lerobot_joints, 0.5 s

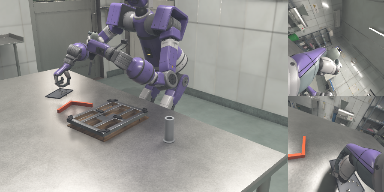R joints 49 46 -29 116 29 -73 60, 521 -211 51, 5 25 -97, 97 -26 -2, 0, tips 17 39 106, 19 52 108, 7 43 70, -10 41 63. L joints 57 21 -8 102 120 -55 33, 500 56 376, -39 -86 33, -92 35 -16, 0, tips 35 -64 103, 20 -38 67, 5 -37 67, -10 -34 61. Torso joints 385. Base. Camera 1412 1287 636, -67 -65 -35, -69 72 -1
{"right_j1.pos": 49.2, "right_j2.pos": 46.5, "right_j3.pos": -28.9, "right_j4.pos": 116.1, "right_j5.pos": 29.2, "right_j6.pos": -73.1, "right_j7.pos": 60.1, "right_grip.pos": 0, "right_thumb_x.pos": 17.2, "right_thumb_y.pos": 39.4, "right_thumb_z.pos": 105.8, "right_index_x.pos": 19.1, "right_index_y.pos": 51.9, "right_index_z.pos": 107.9, "right_middle_x.pos": 6.6, "right_middle_y.pos": 43.3, "right_middle_z.pos": 70.4, "right_ring_x.pos": -9.7, "right_ring_y.pos": 40.7, "right_ring_z.pos": 62.7, "left_j1.pos": 56.6, "left_j2.pos": 21.3, "left_j3.pos": -7.6, "left_j4.pos": 102.2, "left_j5.pos": 119.7, "left_j6.pos": -54.8, "left_j7.pos": 33.0, "left_grip.pos": 0, "left_thumb_x.pos": 35.3, "left_thumb_y.pos": -64.4, "left_thumb_z.pos": 102.6, "left_index_x.pos": 20.0, "left_index_y.pos": -38.2, "left_index_z.pos": 67.0, "left_middle_x.pos": 5.3, "left_middle_y.pos": -37.5, "left_middle_z.pos": 66.5, "left_ring_x.pos": -9.6, "left_ring_y.pos": -34.4, "left_ring_z.pos": 61.4, "t1.pos": 384.9, "forward.pos": 0.0, "left.pos": 0.0, "turn_left.pos": 0.0}

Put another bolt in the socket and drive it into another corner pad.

{"right_j1.pos": 52.0, "right_j2.pos": 44.2, "right_j3.pos": -35.0, "right_j4.pos": 111.7, "right_j5.pos": 17.1, "right_j6.pos": -82.2, "right_j7.pos": 60.1, "right_grip.pos": 0, "right_thumb_x.pos": 18.2, "right_thumb_y.pos": 37.4, "right_thumb_z.pos": 105.8, "right_index_x.pos": 19.1, "right_index_y.pos": 54.9, "right_index_z.pos": 107.9, "right_middle_x.pos": 6.6, "right_middle_y.pos": 43.2, "right_middle_z.pos": 72.4, "right_ring_x.pos": -9.7, "right_ring_y.pos": 40.7, "right_ring_z.pos": 63.7, "left_j1.pos": 56.6, "left_j2.pos": 21.3, "left_j3.pos": -8.0, "left_j4.pos": 104.3, "left_j5.pos": 119.0, "left_j6.pos": -53.7, "left_j7.pos": 34.2, "left_grip.pos": 0, "left_thumb_x.pos": 34.6, "left_thumb_y.pos": -65.7, "left_thumb_z.pos": 101.9, "left_index_x.pos": 20.3, "left_index_y.pos": -47.2, "left_index_z.pos": 57.0, "left_middle_x.pos": 6.3, "left_middle_y.pos": -47.5, "left_middle_z.pos": 58.5, "left_ring_x.pos": -10.3, "left_ring_y.pos": -43.3, "left_ring_z.pos": 52.4, "t1.pos": 384.9, "forward.pos": 0.0, "left.pos": 0.0, "turn_left.pos": 0.0}
